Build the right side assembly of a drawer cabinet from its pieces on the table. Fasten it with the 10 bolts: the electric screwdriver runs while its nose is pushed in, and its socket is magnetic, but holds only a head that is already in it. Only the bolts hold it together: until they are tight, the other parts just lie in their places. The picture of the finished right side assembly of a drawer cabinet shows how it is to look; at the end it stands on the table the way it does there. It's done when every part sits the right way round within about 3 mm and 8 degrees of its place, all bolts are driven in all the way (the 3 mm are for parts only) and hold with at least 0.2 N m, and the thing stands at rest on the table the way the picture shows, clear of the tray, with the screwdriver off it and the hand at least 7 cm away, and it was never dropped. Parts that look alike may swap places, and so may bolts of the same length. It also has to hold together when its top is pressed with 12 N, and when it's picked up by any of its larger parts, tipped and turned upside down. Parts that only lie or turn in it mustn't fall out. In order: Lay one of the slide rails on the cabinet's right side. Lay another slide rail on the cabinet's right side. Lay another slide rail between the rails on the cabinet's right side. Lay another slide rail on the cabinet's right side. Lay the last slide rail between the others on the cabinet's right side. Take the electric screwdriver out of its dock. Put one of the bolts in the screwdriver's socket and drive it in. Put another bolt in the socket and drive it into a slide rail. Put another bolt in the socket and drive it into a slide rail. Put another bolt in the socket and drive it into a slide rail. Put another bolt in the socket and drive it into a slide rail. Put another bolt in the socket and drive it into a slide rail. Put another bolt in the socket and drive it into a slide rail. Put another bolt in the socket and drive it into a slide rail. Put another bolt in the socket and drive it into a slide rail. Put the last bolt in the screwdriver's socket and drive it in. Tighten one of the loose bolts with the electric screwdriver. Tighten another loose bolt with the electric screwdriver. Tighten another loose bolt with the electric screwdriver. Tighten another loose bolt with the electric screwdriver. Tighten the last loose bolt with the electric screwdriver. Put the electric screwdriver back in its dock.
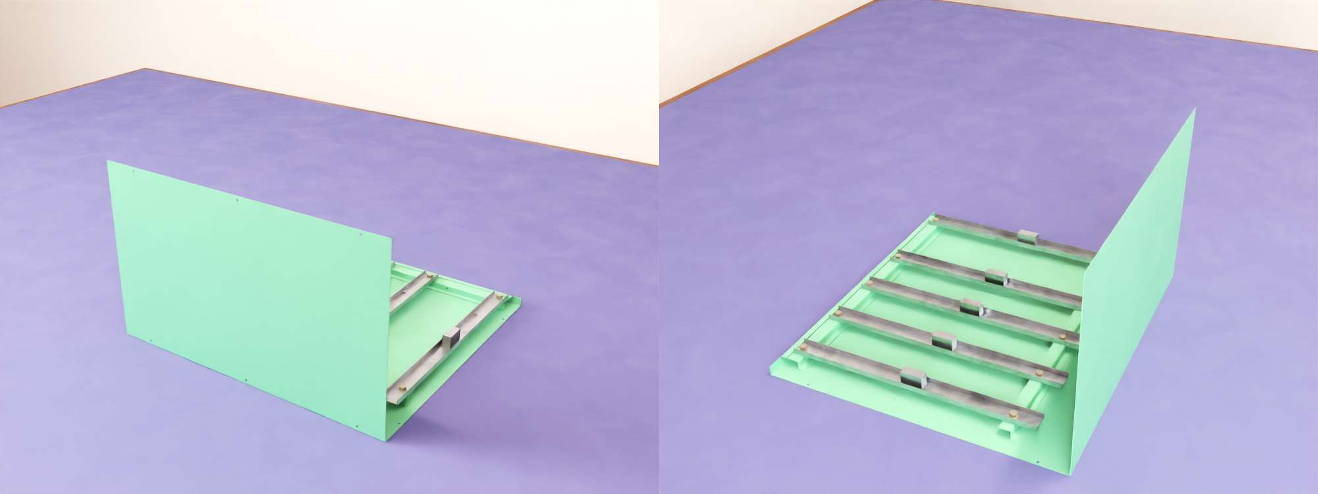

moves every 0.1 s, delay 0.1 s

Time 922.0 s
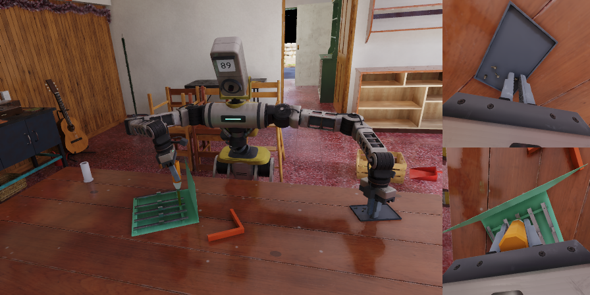C522 R449632498526597501507500400032e394591556 L630664466499600500536501407012e634599537

L501503500
L501504500
L501504500
R500501500 L501505501
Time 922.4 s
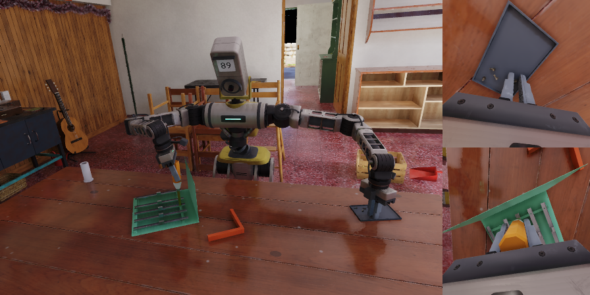C522 R449632498526596501507499400032e394591556 L630665466499600500536500407011e634599537

R500499500 L500501500
hold
hold
hold
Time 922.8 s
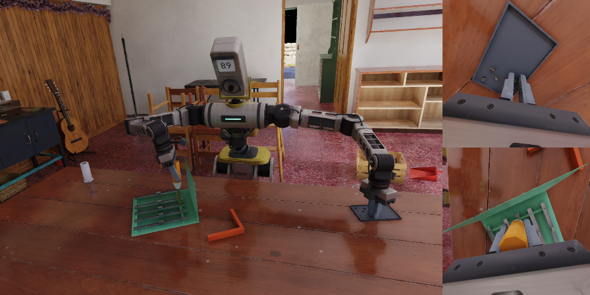C522 R449632498526596501507499400032e394591556 L630665466499600500536500407012e634599537

hold
hold
hold
L500501500500500500495
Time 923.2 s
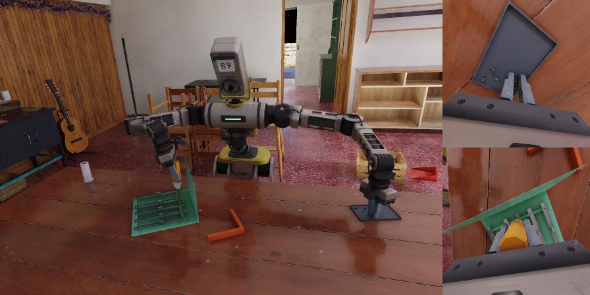C522 R449632498526596501507499400032e394591556 L630665466499600500536500407012e634599537

hold
hold
hold
L500500500
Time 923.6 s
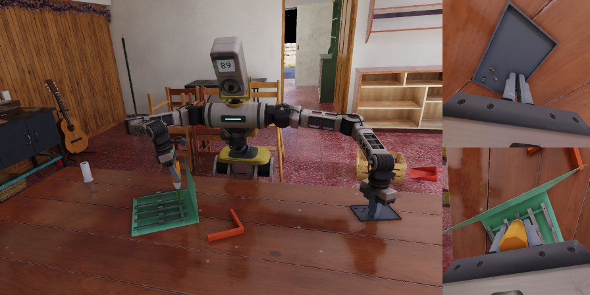C522 R449632498526596501507500400032e394591556 L630665466499600500536500407006e634599537

L501499502
L501499504
L501499505
L501499504
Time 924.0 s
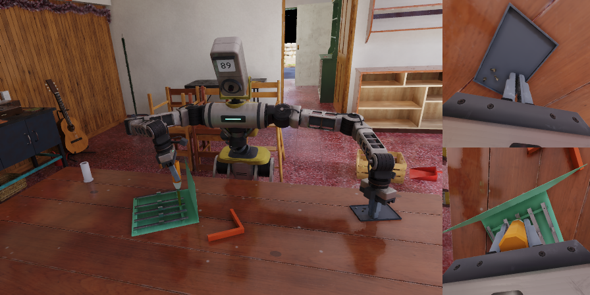C522 R449632498526596502507500400032e394591556 L631665466499600500536500407006e634598538

L501500502
L500501500500500500505
L500501500
hold
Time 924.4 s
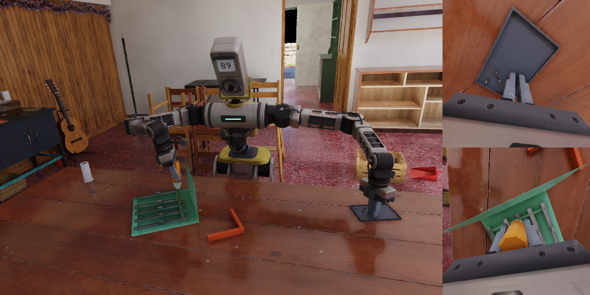C522 R449632498526596502507500400032e394591556 L631665468499600500536500407006e635598539

hold
L500498500
L500494500
L498492499
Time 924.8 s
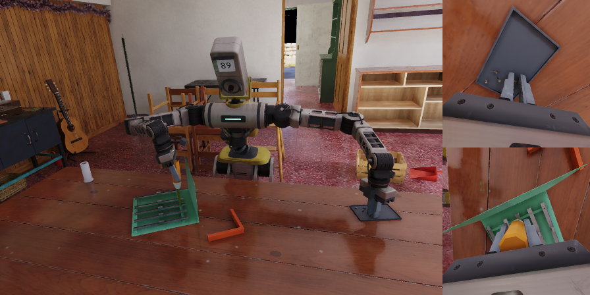C522 R449632498526596502507500400032e394591556 L631665468499600500536501407011e635598539

L491495496
L487498495500500499500
R500500500500500500500 L491500496
L497500499
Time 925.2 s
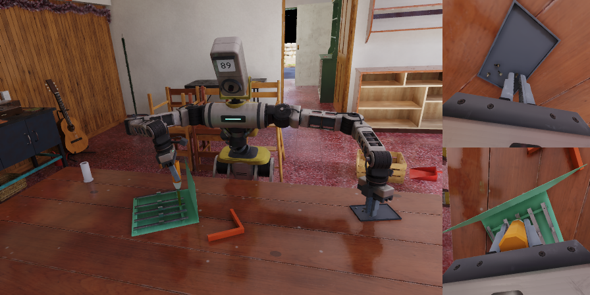C522 R449632498526596502507500400032e394591556 L627663466500600500536500407011e634598537

hold
L500500500500500500503
hold
L499500500500500500495
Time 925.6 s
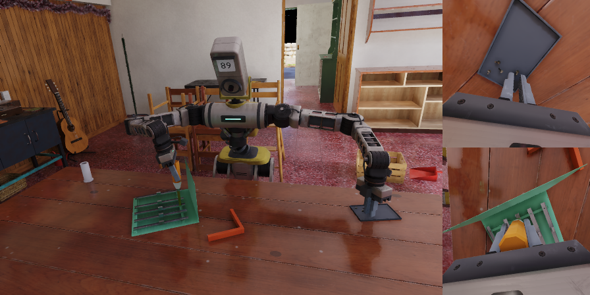C522 R449632498526596501507500400032e394591556 L627663466500600500536500407014e634599537

hold
hold
hold
hold
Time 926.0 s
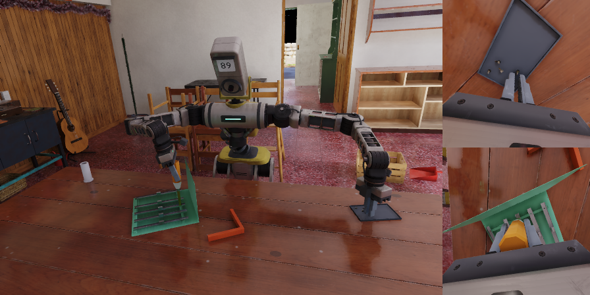C522 R449632498526596501507500400032e394591556 L627663466500600500536500407009e634599537

hold
hold
hold
hold
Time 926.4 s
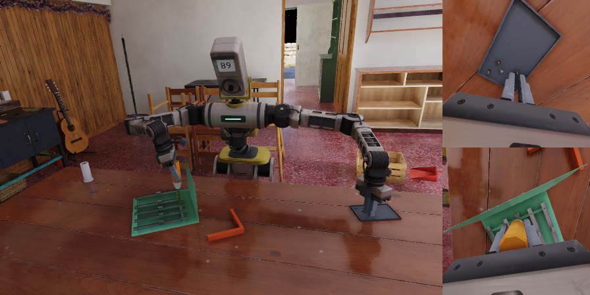C522 R449632498526596501507500400032e394591556 L627663466500600500536500407009e634599537

hold
hold
hold
hold
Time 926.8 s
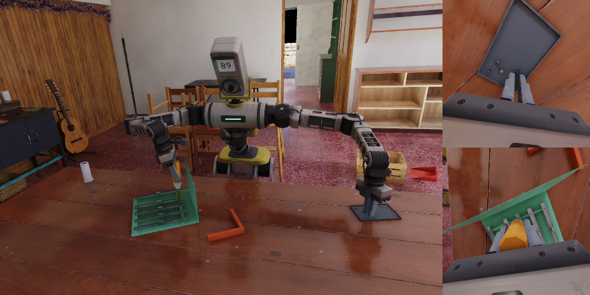C522 R449632498526596501507500400032e394591556 L627663466500600500536500407009e634599537

hold
hold
hold
hold
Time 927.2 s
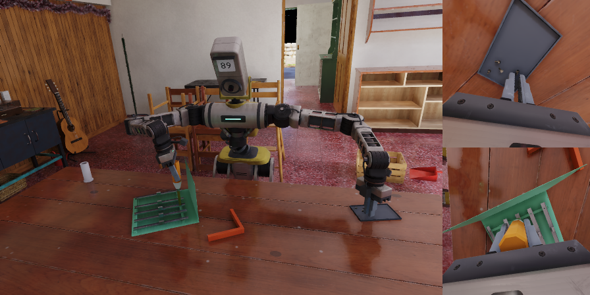C522 R449632498526596501507500400032e394591556 L627663466500600500536500407009e634599537

hold
hold
hold
hold
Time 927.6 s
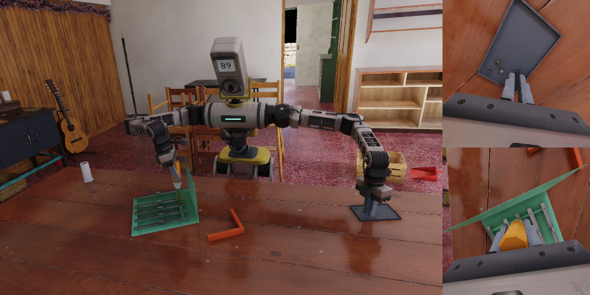C522 R449632498526596501507500400032e394591556 L627663466500600500536500407009e634599537

hold
hold
hold
hold
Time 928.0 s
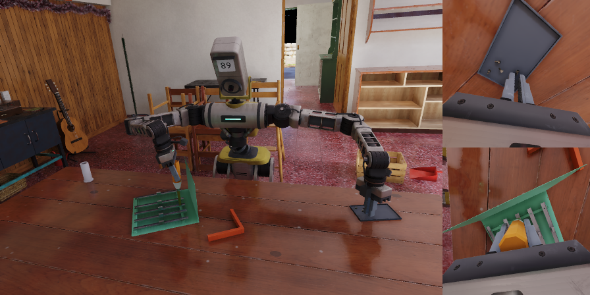C522 R449632498526596501507500400032e394591556 L627663466500600500536500407009e634599537

hold
L500503500
L500505499
L500505499
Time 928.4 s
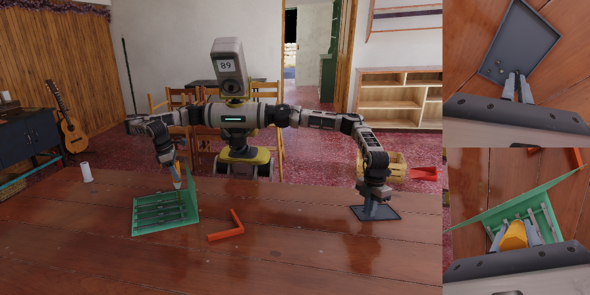C522 R449632498526596501507500400032e394591556 L627663466500600500536500407009e634599537

L500504500
L500504500
L500504500
L500504500
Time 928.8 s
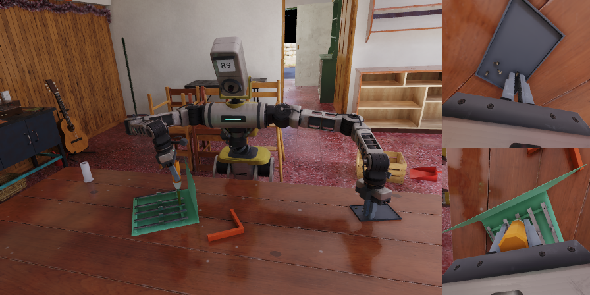C522 R449632498526596501507500400032e394591556 L627665466500600500536500407009e634599537

L500504500
R500499500 L500500500
hold
hold
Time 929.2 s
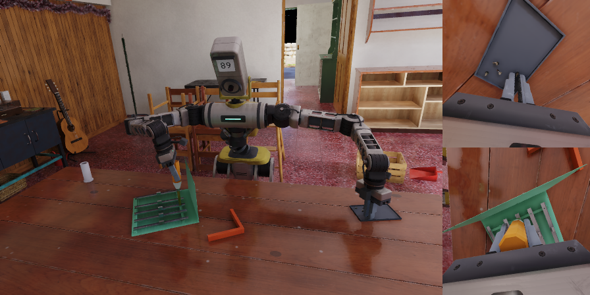C522 R449632498526596501507500400032e394591556 L627665466500600500536500407009e634599537

hold
hold
hold
hold
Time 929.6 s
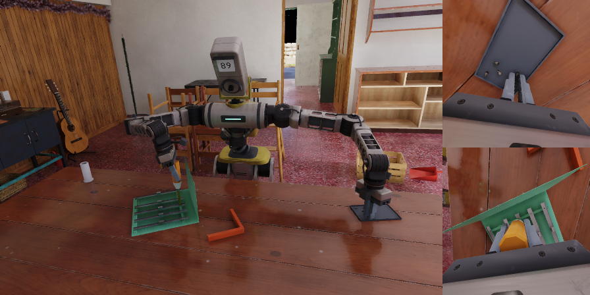C522 R449632498526596501507499400032e394591556 L627665466500600500536500407009e634599537

hold
hold
hold
hold
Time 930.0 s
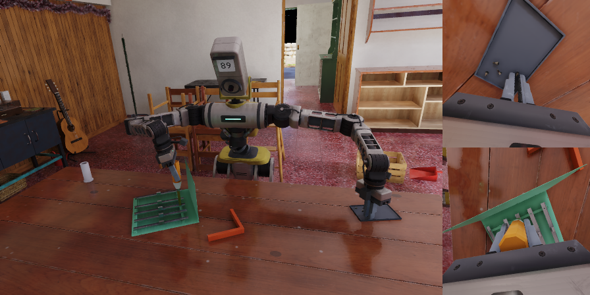C522 R449632498526596501507500400032e394591556 L627665466500600500536500407009e634599537

hold
hold
hold
hold
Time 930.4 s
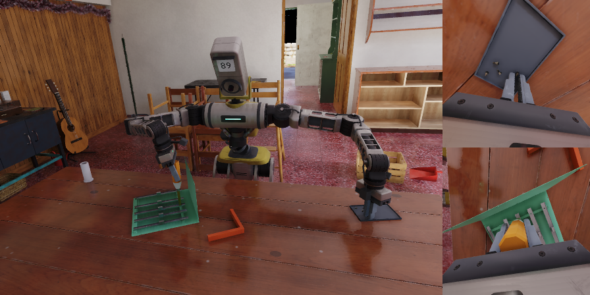C522 R449632498526596501507500400032e394591556 L627665466500600500536500407009e634599537

R498499499500500499500 L500500500500500500491
R496500498501500496500
R491501497502500491500
R486501496503500487500
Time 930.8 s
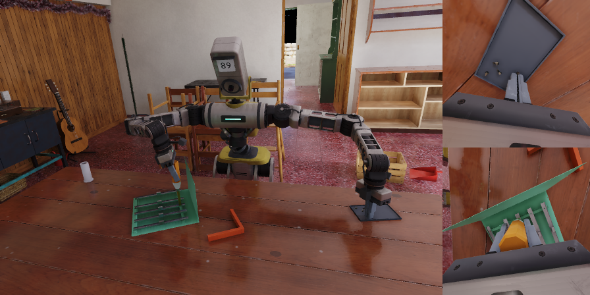C522 R448632498529596502507500400032e394592556 L627665466500600500536500407001e634599537

R483502495504500484500
R482503495504500484500
R482504495504500484500
R483505495504500484500
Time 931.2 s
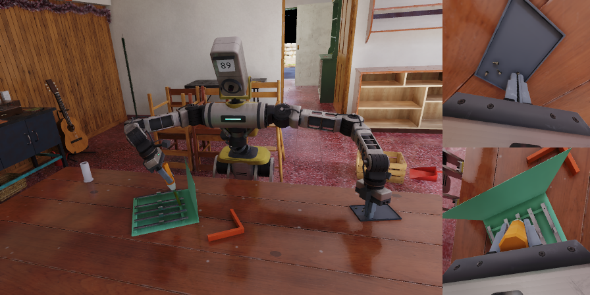C522 R442632496549587508508505400032e392596559 L627665466500600500536500407002e634599537

R485505496504500487500
R490504497503500491500
R493500498501500496500
R495496499
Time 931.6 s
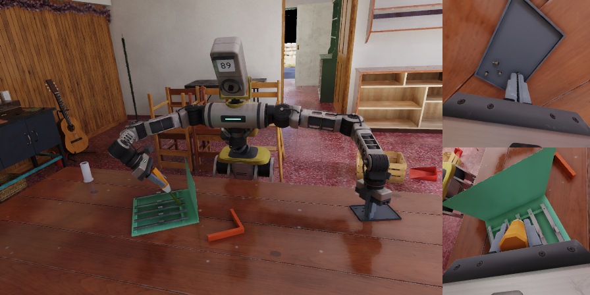C522 R435634494566574513509508401032e393600559 L627665466500600500536500407002e634599537

R499493495500500502500
R504492489499500504500
R505494488499500504500
R503497494
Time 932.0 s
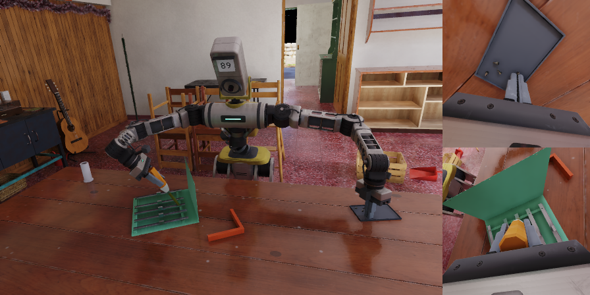C522 R435632491564576512509508401032e395598555 L627665466500600500536500407002e634599537

hold
hold
R500499500
hold
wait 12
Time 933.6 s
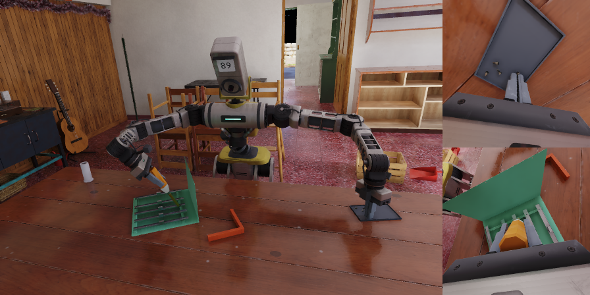C522 R435632490563576512509508401032e395598555 L627665466500600500536500407002e634599537

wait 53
L500499500
L501495500
L498490501500502500500
L491486502500505500500
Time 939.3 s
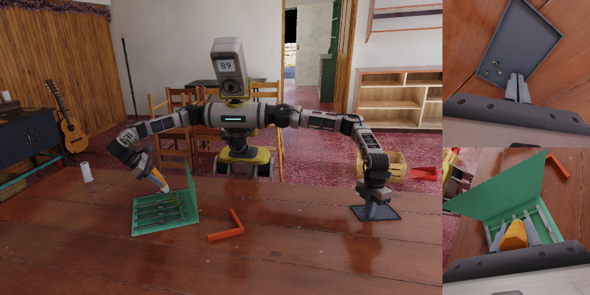C522 R435632490563576512509508401032e395598555 L627664466500600500536500407002e634599537

L482486504500511500500
L474488506500521500500
L468491508500530500500
L466494508500535500500
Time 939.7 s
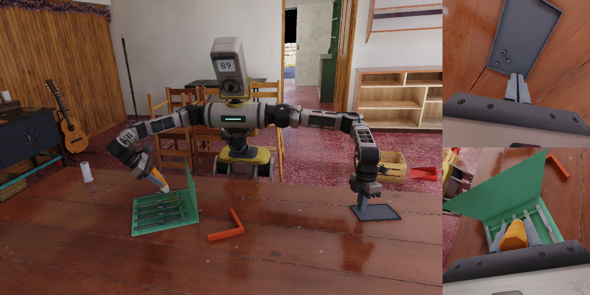C522 R435632490563576512509508401032e395598555 L618658468500600500513500401002e634598538

L466496507500537501500
L465497507501537501500
L465497508501537500500
L466497508500537500500
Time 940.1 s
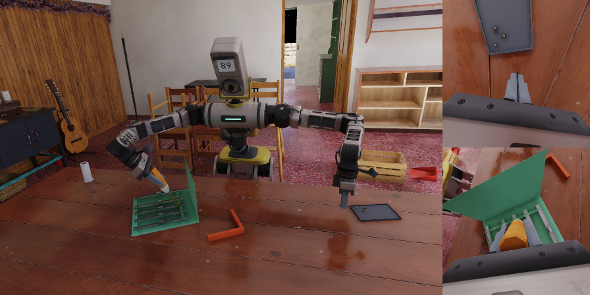C522 R435632490563577512509508401032e395598555 L601656472500600500453500412002e634599536

L466497508500537501500
L465497507500537501500
L465497507500537500500
L465498507500536500500
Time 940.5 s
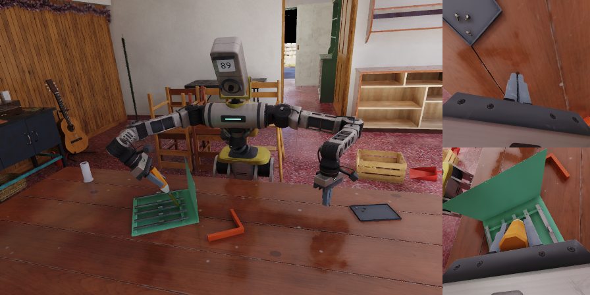C522 R435632490563577512509508401032e395598555 L588655475499600500417500445002e632601533

R500496500 L466499508500536500500
R500491500 L466499508500537500500
R501483500500499501500 L466499508500537501500
R501473500499498502500 L466499508500537500500e486507482
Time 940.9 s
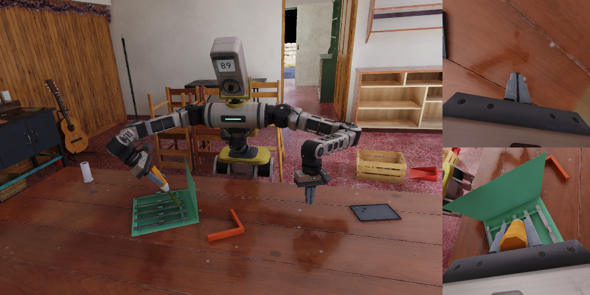C522 R436629490563577512509508401032e395597555 L571654478499600501400499504002e626607525

R503463501499497503500 L466499507500537500500
R507457503499495504500 L466498508500537500500
R512455503498494505500 L466499508500537501500
R516456504498494505500 L466499508500537501500
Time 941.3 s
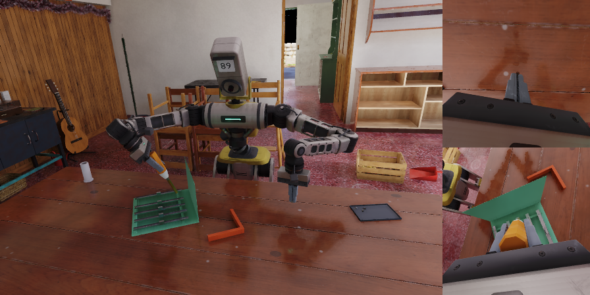C522 R438614491558580514514507401032e397591552 L559654481500600501414500550002e621610519

R520456504498494505500 L465499508500537500500
R525458505498493505500e513468491 L465499508500537500500
R529461506497493505500 L465498507500537500500
R533466507497494505500e515467494 L466498507500537501500e475500482
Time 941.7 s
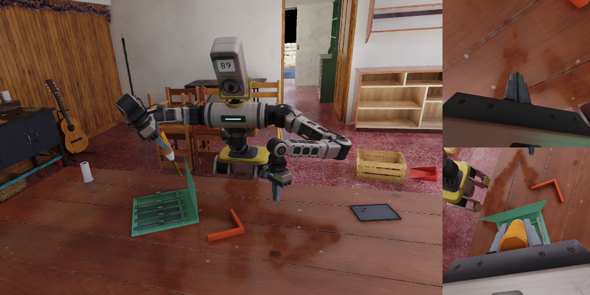C522 R449594493549586517524505403032e403576547 L542653485500600501460499592002e608613509

R536471507498494505500 L464499508499537504500e480496485
R539475508498494505500 L463499509499537511500
R542480508497494505500 L461499510501537520500
R544486509497494504500 L459499511506536529500
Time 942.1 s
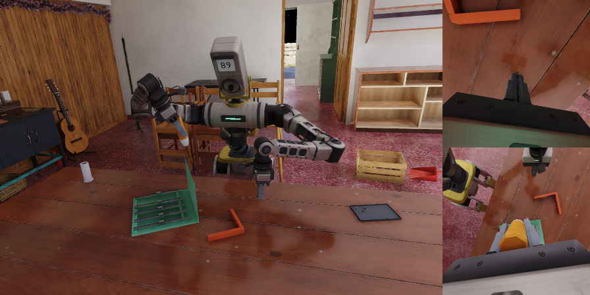C522 R463584496542589518532504405032e409568544 L528653488490599502508499600002e602613505

R545494509497494504500 L459498513511536534500
R544502508496494504500 L460496514516535535500
R542512508496494505500 L462494514519530533500
R538522507497494505500 L464494514522523531500
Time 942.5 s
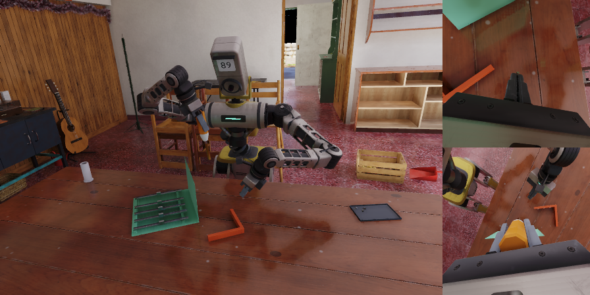C522 R485584500532593516541501409032e420562538 L508651495451577541562498579002e598623506

R532531505497494504500 L467493513524514529500
R523538503497494504500 L472492511524506527500
R514539502497495504500 L479493507521501522500
R508534501497495503500 L487495504515500515500
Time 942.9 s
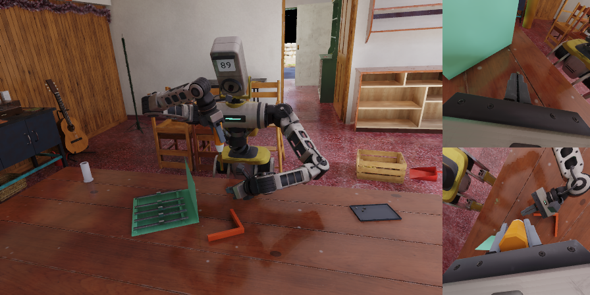C522 R496600501525596514549500413032e425566533 L496648499435535568572500569002e587635509

R503525500498497502500e499506499 L493497502509500509500
R500516500499498501500 L496499501
R499507500
R499503500
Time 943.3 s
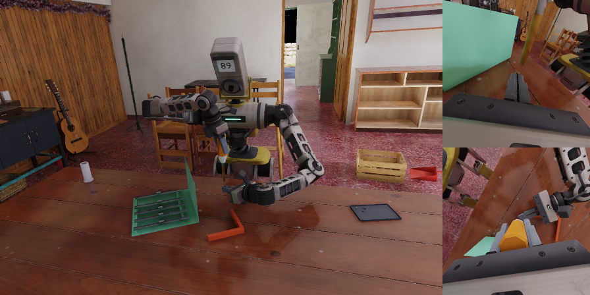C522 R496608501522597513552499415032e424569533 L494647500433524570572500569002e585638510

hold
hold
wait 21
R500501500
R500502500
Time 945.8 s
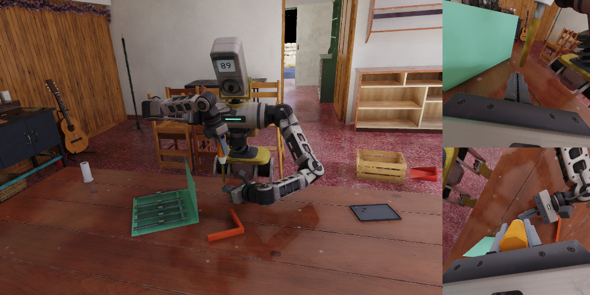C522 R496608501522597513552499415032e424569533 L494647500433524570572500569002e585638510

hold
R500501499
hold
R500501500
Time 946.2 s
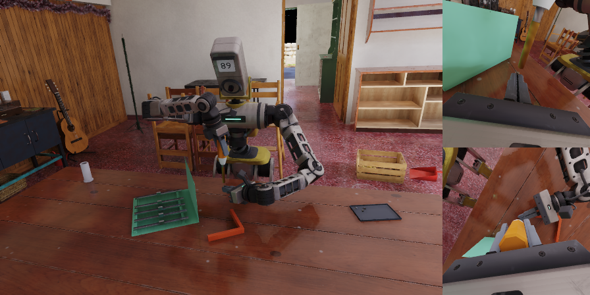C522 R496609501522597513552499415032e424569533 L494647500433524570572500569002e585638510

R500501500
R500501500
R500501500 L500499500
R500501500
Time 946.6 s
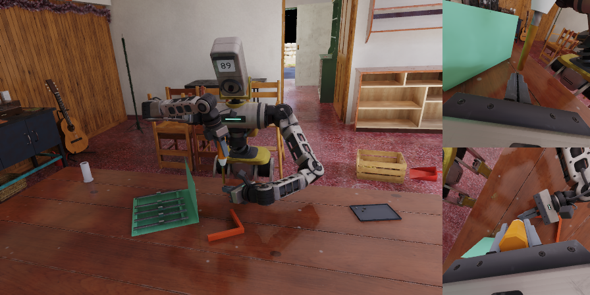C522 R496610501522597513552499415032e424570532 L494647500433524570572500569002e585638510

R499501500
R499501500
R500501500
hold
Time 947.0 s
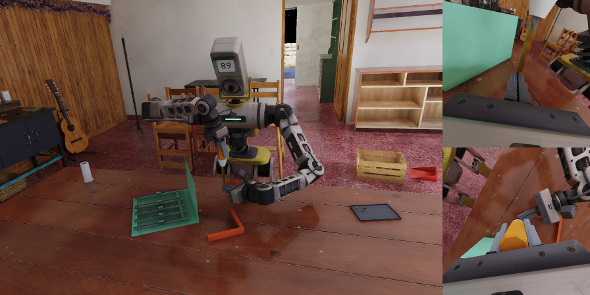C522 R496611501522597513552499415032e424570532 L494647500433524570572500569002e585638510

R500501500
R500501499
R500501499
hold
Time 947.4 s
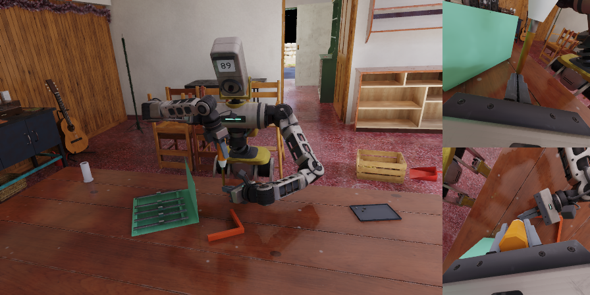C522 R496612501522597513552499415032e424571532 L494647500433524570572500569002e585638510

R500501500
hold
R500501500
R500501500
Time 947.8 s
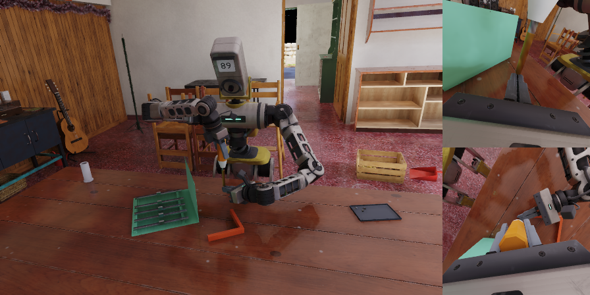C522 R496612501522597513552500415032e424571532 L494648500433524570572500569002e585638510

R500502500
R500499500 L500499500500500500500
L500499500
hold
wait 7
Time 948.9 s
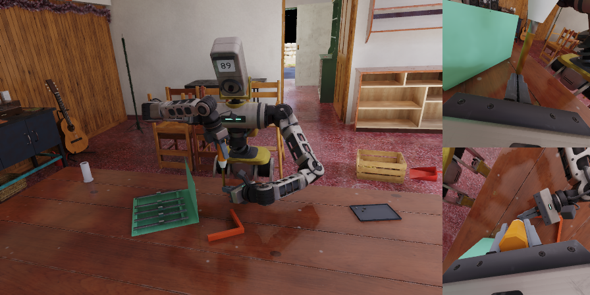C522 R496612501522597513552499415032e424571532 L494648500433525570572500569002e585638510

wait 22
R499500500
hold
R499500501
R499500501
hold
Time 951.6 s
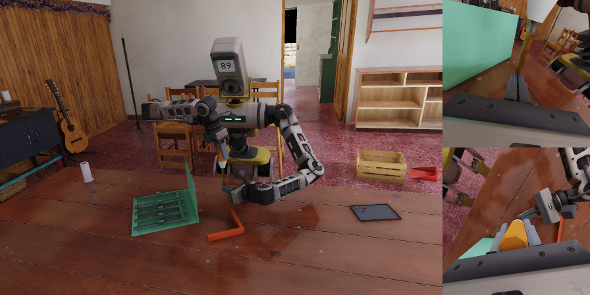C522 R496612501523597513552499415032e423571532 L494648500433525570572500569002e585638510

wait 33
R500500500
R500502500
R501505500
R501506500
R500505500
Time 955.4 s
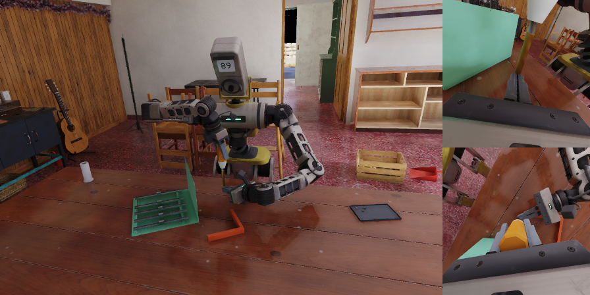C522 R496613501523597513552499415032e423571532 L494648500433525570572500569002e585638510

R500504500
hold
R501503499
R501502499
